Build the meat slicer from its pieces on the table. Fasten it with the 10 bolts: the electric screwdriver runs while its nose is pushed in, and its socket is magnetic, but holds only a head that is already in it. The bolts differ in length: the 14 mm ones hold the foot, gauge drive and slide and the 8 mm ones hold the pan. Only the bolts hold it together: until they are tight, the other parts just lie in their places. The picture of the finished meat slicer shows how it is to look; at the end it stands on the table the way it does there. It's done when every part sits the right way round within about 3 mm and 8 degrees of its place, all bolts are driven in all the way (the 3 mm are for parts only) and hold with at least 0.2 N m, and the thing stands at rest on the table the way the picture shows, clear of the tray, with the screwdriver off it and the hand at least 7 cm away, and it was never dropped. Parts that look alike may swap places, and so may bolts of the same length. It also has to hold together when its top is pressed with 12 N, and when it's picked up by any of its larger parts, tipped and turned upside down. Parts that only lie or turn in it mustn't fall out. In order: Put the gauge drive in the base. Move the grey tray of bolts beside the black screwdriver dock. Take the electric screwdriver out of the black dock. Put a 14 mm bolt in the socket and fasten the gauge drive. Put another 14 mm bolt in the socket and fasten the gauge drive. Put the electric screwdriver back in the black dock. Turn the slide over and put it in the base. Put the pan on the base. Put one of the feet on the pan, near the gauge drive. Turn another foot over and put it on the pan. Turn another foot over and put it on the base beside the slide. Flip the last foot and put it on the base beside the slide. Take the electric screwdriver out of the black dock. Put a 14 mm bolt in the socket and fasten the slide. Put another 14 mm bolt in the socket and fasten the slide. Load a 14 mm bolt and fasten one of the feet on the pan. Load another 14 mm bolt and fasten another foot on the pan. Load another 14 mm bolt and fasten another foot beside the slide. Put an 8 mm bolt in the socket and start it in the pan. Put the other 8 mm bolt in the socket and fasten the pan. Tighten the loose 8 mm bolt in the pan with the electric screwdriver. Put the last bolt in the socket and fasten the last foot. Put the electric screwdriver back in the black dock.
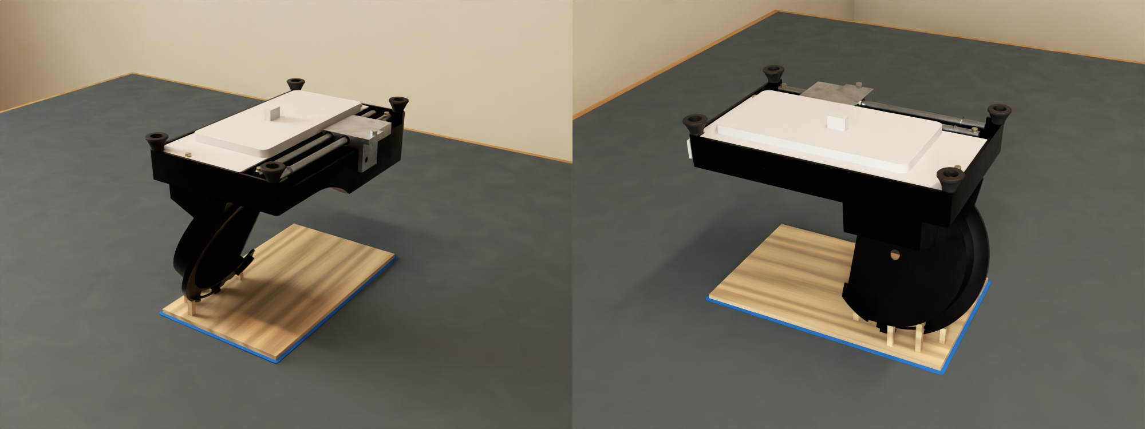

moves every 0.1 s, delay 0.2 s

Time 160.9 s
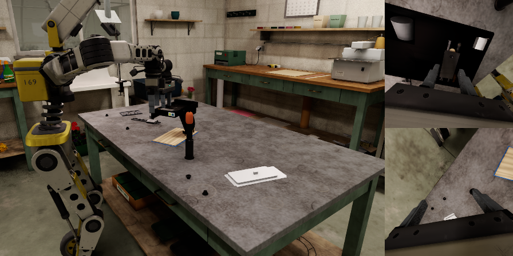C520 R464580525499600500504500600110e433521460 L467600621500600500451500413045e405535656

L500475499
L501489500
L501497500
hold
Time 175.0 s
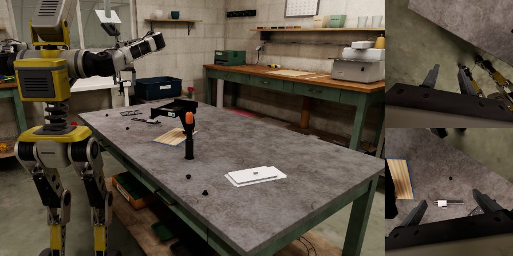C520 R399580664500600499402500520110e456517616 L306584683500600500578500437045e257528634

R504500498500501500500 L504500501 B500500574
R505500498 L504499502500501500500 B500500571
R505500499500501500500 L505500503500501500500e505496503 B500500567
R506500499500502500500 L506500504500501500500 B500500563
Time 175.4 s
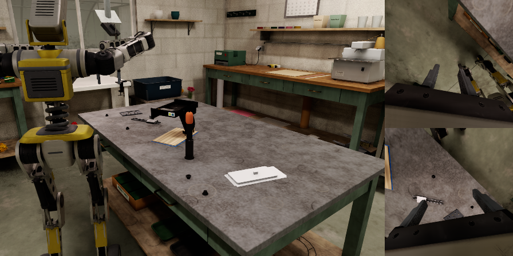C520 R374580672500600499400500498110e441517639 L279584670500600500590500456045e243528611

R507499499 L506499505500502500500 B500500560
R507499499500502500500 L506499504500502500500 B500500556
R507500499 L506500505500502500500 B500500551
R508501500500502500500 L507500506500502500500 B500500546
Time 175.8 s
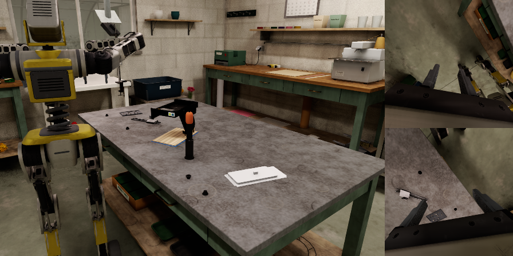C520 R354580675500600499402500481110e425518654 L260584657500600500596500472045e236527591

R509501501500502500500 L508500507500502500500 B500500541
R509500500500502500500 L508500507500502500500 B500500536
R509500500500502500500 L507500508500502500500 B500500531
R510500501500502500500 L507500508500502500500 B500500526
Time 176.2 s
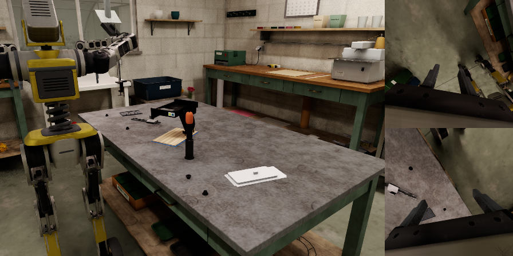C520 R341580675501600499404500471110e413519663 L250584647500600500598500482045e234527577

R510500501500503500500 L508500508500503500500 B500500520
R510500501500503500500 L508500509 B500500514
R511500501500502500500 L508500509500502500500 B500500508
R511500501500502500500 L508500509500503500500
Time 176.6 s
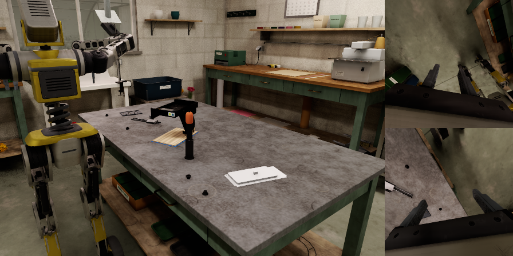C520 R337580674501600499405500468110e408520667 L247584643500600500599500486045e234528572

R510500501500503500500 L507500508
R507500501 L505500506500502500500
R504500500e504498498 L503500503
hold
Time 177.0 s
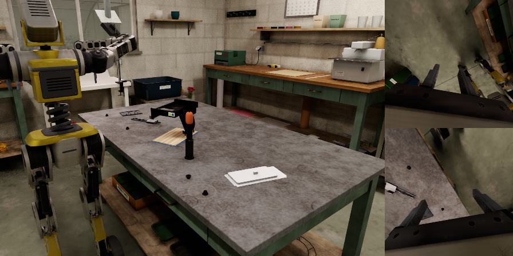C520 R340580674500600500404500470110e411521667 L249584646500600500599500484045e237528574

L500500500
hold
L500500501
hold
hold
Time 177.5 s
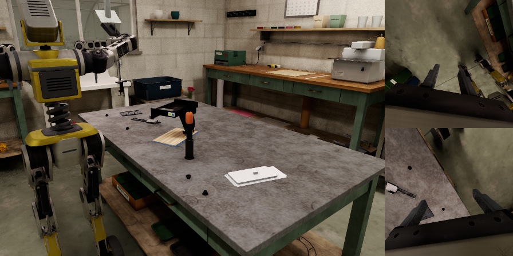C520 R341580674501600500405500470110e412521666 L249584646500600500598500483045e237528575

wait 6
B506500499
R501500500 L501500501 B518500497
R502501502500501500500 L501501504500501500500 B533500494
R503502503 L501502506 B545500492
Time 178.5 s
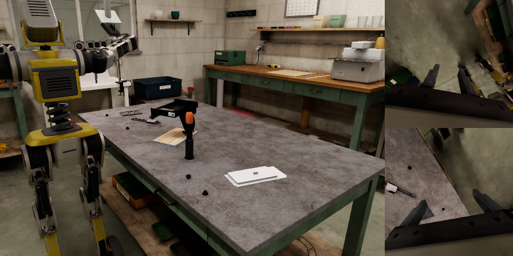C520 R340580675500600500404500470110e411521667 L249584647500600500598500482045e237528576

R503501501 L502502505 B553499490
R503500500 L503500503500501500500 B557499490
R502500500500501500500 L502500502 B557500490
B552500491
